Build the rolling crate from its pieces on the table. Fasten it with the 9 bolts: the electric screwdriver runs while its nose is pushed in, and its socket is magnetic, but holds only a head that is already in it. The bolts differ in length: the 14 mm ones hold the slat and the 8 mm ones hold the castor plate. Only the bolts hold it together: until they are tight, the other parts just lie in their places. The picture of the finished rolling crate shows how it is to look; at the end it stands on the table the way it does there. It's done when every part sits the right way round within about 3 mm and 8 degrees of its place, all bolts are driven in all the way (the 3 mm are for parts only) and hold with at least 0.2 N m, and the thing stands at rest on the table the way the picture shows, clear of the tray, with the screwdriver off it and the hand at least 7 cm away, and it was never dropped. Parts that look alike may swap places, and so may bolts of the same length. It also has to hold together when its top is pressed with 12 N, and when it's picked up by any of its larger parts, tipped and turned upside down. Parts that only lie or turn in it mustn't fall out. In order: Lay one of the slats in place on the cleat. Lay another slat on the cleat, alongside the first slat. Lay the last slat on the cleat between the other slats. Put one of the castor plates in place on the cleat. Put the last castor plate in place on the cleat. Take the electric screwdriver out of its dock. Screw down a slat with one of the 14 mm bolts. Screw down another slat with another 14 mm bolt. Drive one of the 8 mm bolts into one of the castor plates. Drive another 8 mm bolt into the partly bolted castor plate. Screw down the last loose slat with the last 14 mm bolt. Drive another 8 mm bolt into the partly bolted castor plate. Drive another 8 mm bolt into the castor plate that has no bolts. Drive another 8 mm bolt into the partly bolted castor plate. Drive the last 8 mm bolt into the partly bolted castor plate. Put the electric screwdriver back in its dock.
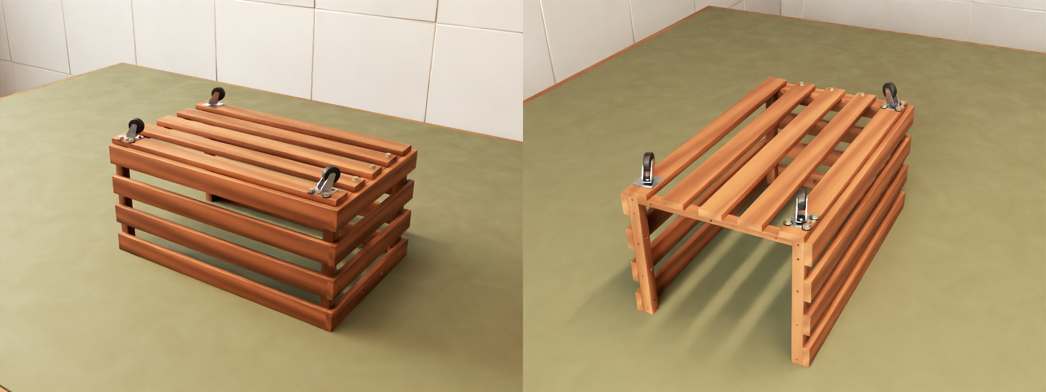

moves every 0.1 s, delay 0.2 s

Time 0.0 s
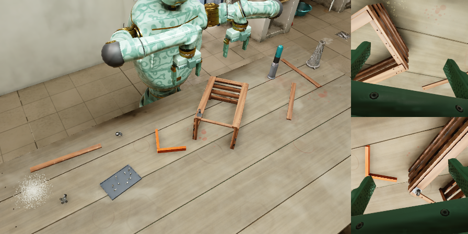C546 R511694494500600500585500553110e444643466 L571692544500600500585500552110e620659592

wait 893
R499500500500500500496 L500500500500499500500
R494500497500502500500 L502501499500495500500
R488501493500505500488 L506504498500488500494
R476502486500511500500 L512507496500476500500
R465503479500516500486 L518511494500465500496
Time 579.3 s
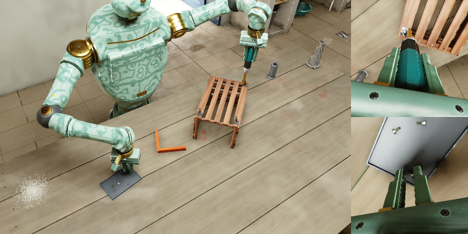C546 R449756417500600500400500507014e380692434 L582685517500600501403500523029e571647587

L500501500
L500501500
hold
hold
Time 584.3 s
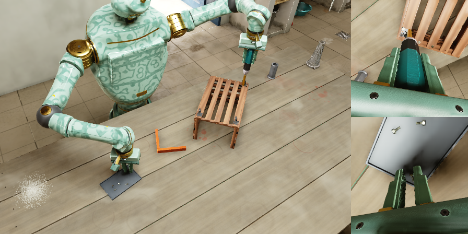C546 R449756417500600500400500507014e380692434 L582687517501600501403500523029e571648587

L499503500
L499504501
hold
L500503501
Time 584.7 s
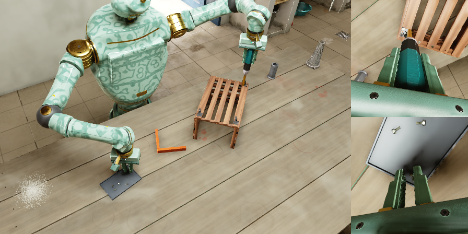C546 R449756417500600500400500507014e380692434 L582687517501600501403501523029e571649587

L500503500
hold
L500504500
hold
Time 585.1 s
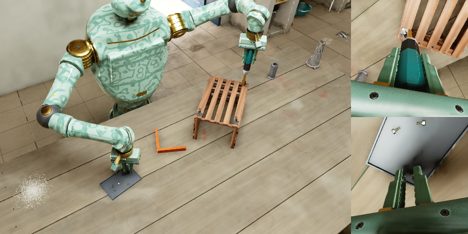C546 R449756417500600500400500507014e380692434 L582688517501600501403501523029e571649587

hold
hold
hold
hold
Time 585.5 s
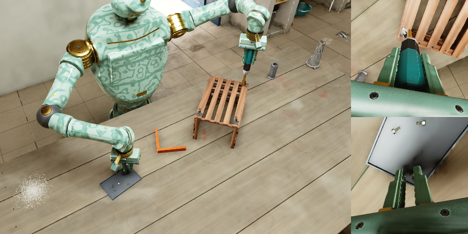C546 R449756417500600500400500507014e380692434 L582688517501600501403501523029e572649587

hold
hold
L500504500
hold
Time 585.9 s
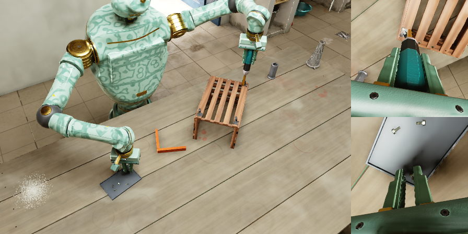C546 R449756417500600500400500507014e380692434 L582688517501600501403501523029e572649587

hold
hold
hold
hold
